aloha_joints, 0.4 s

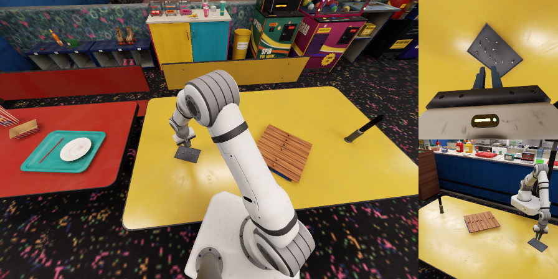R joints -59 45 100 -9 33 15, 361 470 84, 9 -2 -100, -79 61 -8, 13. Torso joints 525. Base. Head 22 55. Camera -10 177 785, 53 22 -82, 38 -92 0
[-1.036, 0.789, 1.750, -0.166, 0.581, 0.260, 0.12, 0.525, 0.000, 0.000, 0.000, 0.391, 0.959]

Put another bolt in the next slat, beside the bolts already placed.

[-1.074, 0.827, 1.740, -0.042, 0.491, 0.271, 0.12, 0.525, 0.000, 0.000, 0.000, 0.390, 0.958]
